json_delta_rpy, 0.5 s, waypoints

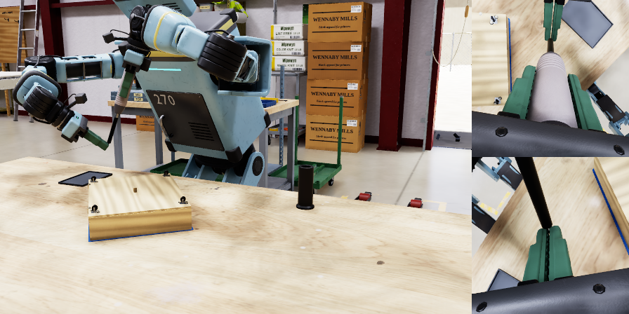R 412 -3 893, -65 42 -63, 62 77 -13, 2. L 371 57 1050, 18 -30 -94, -72 -68 8, 33. Base. Camera 1254 1145 1168, -77 -60 -22, -61 79 -1

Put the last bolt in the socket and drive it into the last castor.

{"right": {"position": {"x": -0.9, "y": 1.4, "z": 0.2}, "rotation": {"roll": 0.3, "pitch": 0.2, "yaw": 0.0}, "grip": 0.15}, "left": {"position": {"x": 0.0, "y": 0.2, "z": 0.2}, "rotation": {"roll": -0.1, "pitch": 0.0, "yaw": 0.1}, "grip": 0.01}}
